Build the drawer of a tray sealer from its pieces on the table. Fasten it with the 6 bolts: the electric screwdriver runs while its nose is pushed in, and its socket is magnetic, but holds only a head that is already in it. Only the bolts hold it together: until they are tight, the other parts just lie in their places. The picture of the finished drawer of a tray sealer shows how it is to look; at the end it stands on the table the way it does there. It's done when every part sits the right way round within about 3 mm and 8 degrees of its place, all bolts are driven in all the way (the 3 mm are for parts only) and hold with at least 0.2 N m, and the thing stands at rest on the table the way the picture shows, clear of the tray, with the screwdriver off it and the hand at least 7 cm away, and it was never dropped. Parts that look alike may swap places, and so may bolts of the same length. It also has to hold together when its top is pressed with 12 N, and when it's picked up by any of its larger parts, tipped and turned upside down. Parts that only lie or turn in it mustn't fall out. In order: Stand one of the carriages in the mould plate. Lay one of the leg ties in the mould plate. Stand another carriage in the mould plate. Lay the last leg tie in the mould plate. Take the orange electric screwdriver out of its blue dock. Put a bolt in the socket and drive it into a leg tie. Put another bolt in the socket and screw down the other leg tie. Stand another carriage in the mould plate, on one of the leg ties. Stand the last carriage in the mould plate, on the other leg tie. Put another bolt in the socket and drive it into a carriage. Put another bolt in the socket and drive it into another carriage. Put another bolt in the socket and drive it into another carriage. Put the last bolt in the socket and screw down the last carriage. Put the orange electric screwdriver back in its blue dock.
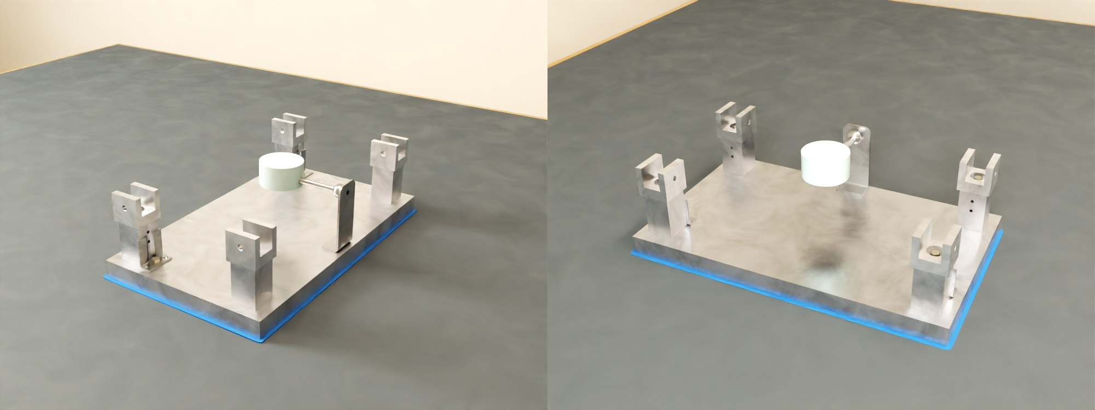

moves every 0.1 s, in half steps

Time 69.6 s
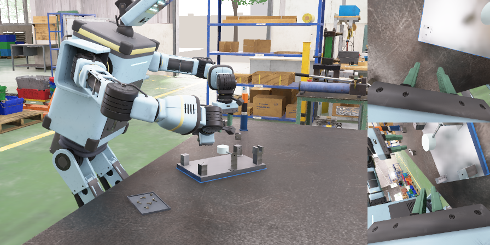C513 R514603620486550585509586450012e453556546 L544615690499600501413500450042e526553764

hold
hold
hold
hold
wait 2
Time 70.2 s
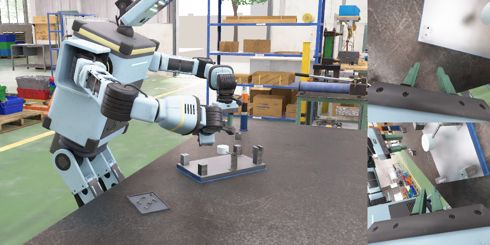C513 R514603620486550585509586450012e453556546 L544615690499600501413500450042e526553764

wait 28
L500500500500500500505
L495502515500492500500
L487506538500482500500
L477512564500470500500
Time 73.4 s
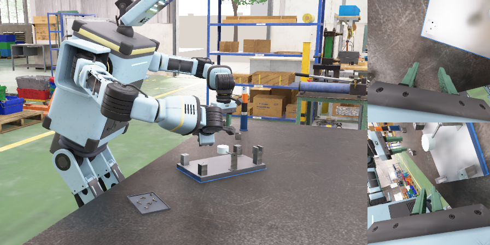C513 R514603620486550585509586450012e453556546 L542616695499600501418500442047e524553768

L469518583500458500500
L465520592499452498500
L462520594499452498500
L462520594500452500500
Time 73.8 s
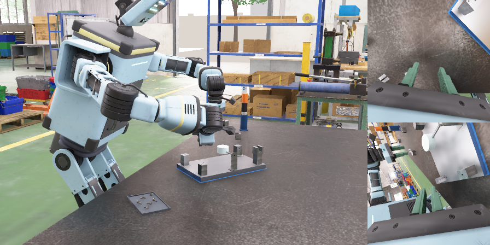C513 R514603620486550585509586450012e453556546 L534620715500600500444500417047e514554786

L463522596501452502500
L468530588500456500500
L471542577500462500500
L480546553500474500500
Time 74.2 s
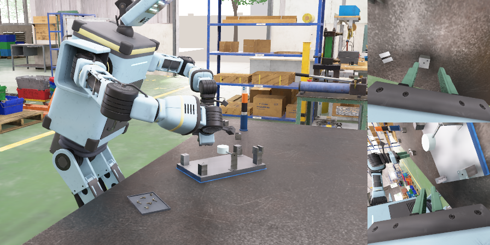C513 R514603620486550585509586450012e453556546 L527628734500600500473500404047e500553802

L492544526500488500500
L500530507
L501514502
L500502500500500500500
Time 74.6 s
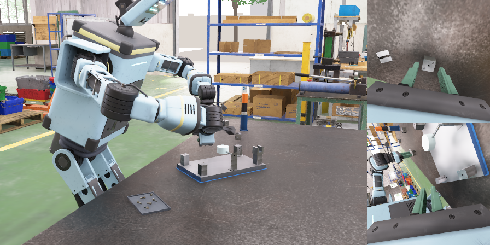C513 R514603620486550585509586450012e453556546 L527633735500600500476500403047e498555803

hold
hold
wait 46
L500504500
L502516499e506500494
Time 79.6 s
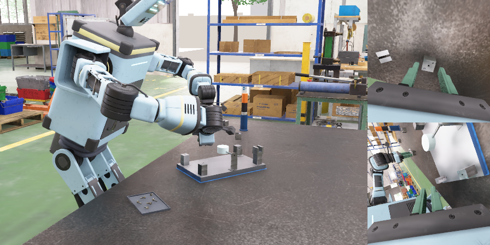C513 R514603620486550585509586450012e453556546 L527634735500600500476500403047e498555803

L503524501
L503524501
L500522500
L500516500
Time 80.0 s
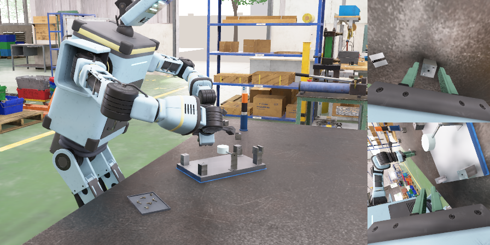C513 R514603620486550585509586450012e453556546 L527639735500600500476500403047e499556802

L500510500
hold
L500502500
L500502500500500500460
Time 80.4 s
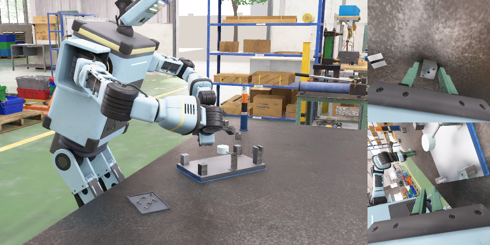C513 R514603620486550585509586450012e453556546 L527640735500600500476500403046e499557802

L500500500500500500460
L500500500500500500460
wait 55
L500496500
L502478496500498496500
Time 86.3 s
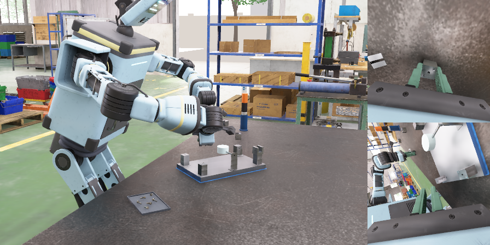C513 R514603620486550585509586450012e453556546 L527640735500600500476500403031e499557802

R500500500501498497535 L510458490500494488500
R500500504505492488500 L524452474501484469500
R503500510509486476500 L540458458499476450500
R504500514512480461500 L548468447492474438500
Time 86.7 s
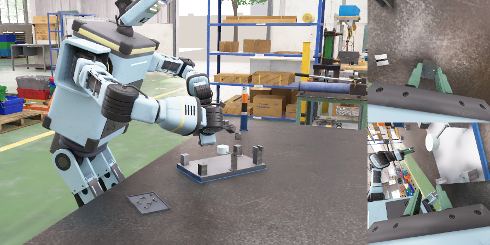C513 R515603621485549586520587454044e453558546 L533631730523597501487504401031e500556801

R506502518515474450500 L547474438483476436500
R507500519519470445500 L542476429474482439500
R507500519520472442500 L536474423466488441500e514544469
R506502518520474442500 L527472415456494444500
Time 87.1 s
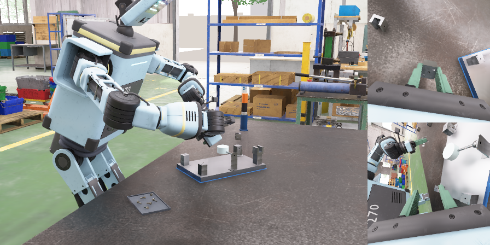C513 R516603625486543589561575474047e454564549 L542625715564576492501488401031e504565795

R506502518520474442500 L519470408449502448500
R507500519519474441500 L508470405446512455500
R507500519519476441500 L497470403445522460500
R507500519519476441500e506522515 L487468401445530469500e490538483
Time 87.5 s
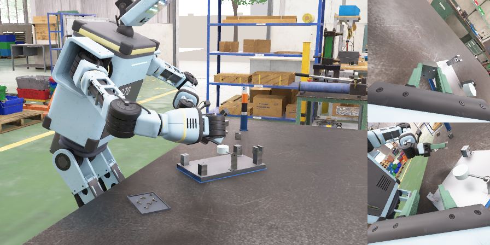C513 R517603629485536592591542498047e454571552 L545618694583540462484452414031e502576790

R507500519519478441500 L477466400445538477500
R507498519519480441500 L464468405449546483500
R505500520518480439500 L453474411453552490500e496520489
R507498519518482439500 L444476415461556497500
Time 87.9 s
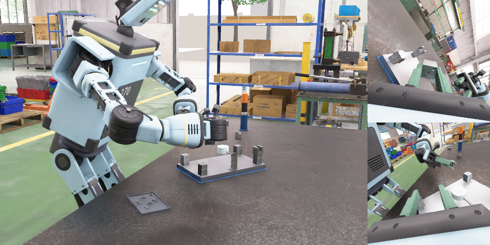C513 R518603633485529594598496517047e456576555 L538611674568508428454428449031e501582787

R507498519519484441500 L439480420469560502500
R503500526517486446500 L442486432474556503500e515506475
R502504531516488452500 L445490442476550502500
R499504535513490462500 L453492451478542501500e531496459
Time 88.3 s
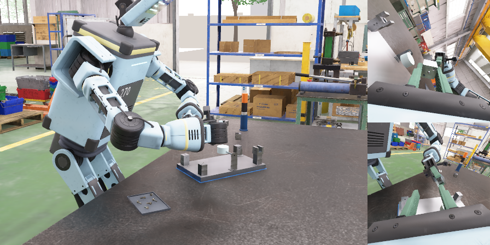C513 R519603639485523596585454524047e456583560 L525607658533489406441420488031e504584781

R496506537508494477500 L460494463479534500500
R495506531503498489500 L472492475484524500500
R497504515 L487498489
hold
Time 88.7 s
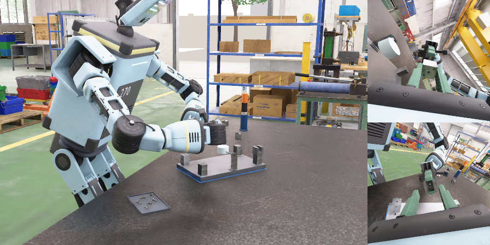C513 R519604645485521597579444525047e457585563 L519606652516479404441420508031e509583774

R500500500 L500500500500500500500
hold
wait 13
R499500503
R500502512500498500500
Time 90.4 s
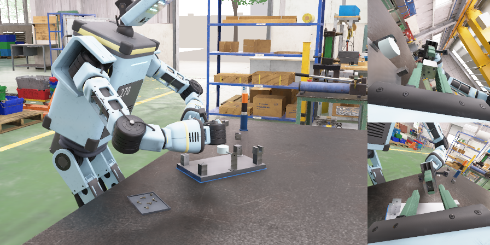C513 R519604645485521597579444525047e457585563 L519606652516479404441420508031e509583774

R501504522
R502506527
R499506526498500501500
R497506523
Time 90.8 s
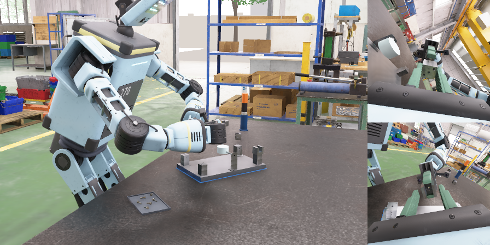C513 R519606651484521596579445526047e458587565 L519606652516479404441420508031e509583774

R498504520
R497502515
R499502510
hold
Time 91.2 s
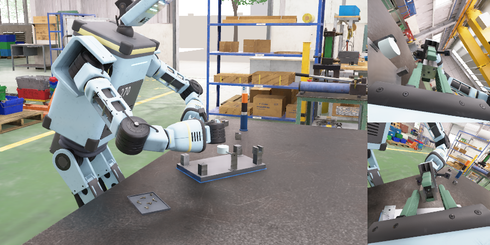C513 R518606654484521596579445526047e459587566 L519606652516479404441420508031e509583774

R499502503
R499500503500500500460
R500500500500500500460
R500500500500500500460
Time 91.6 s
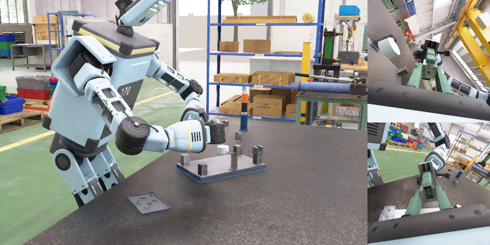C513 R518606654484521596579445526031e459588567 L519606652516479404441420508031e509583774

R500500500500500500467
hold
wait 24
L500500500500500500516
hold
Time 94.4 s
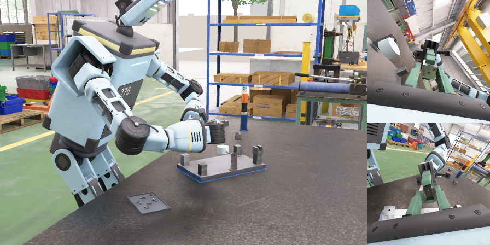C513 R518606654484521596579445526031e459588567 L519606652516479404441420508045e509583774

hold
hold
hold
L497502515
L494506534
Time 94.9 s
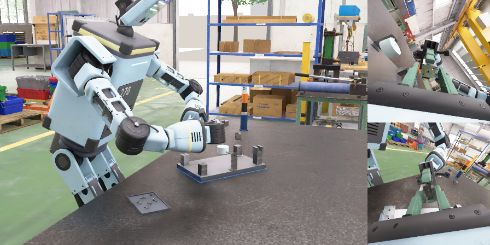C513 R518606654484521596579445526031e459588567 L519606654516479404441420508047e508583775

L496512553506502506500
L504518567513502515500
R499502491490500499500e504482486 L519520572526502529500
R499508478475502501500 L529524573538502542500
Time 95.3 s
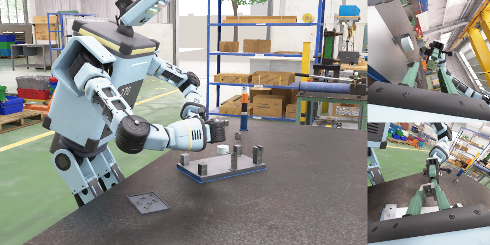C513 R518607653484527595579446529031e459586566 L521610669517496402455411496047e506574787

R499514462459504501500 L534524575544498548500
R499520450444504500500 L534524578546492552503
R500518449443504501500 L529522573540488546500
R499516454452504500500 L524518565531486538500
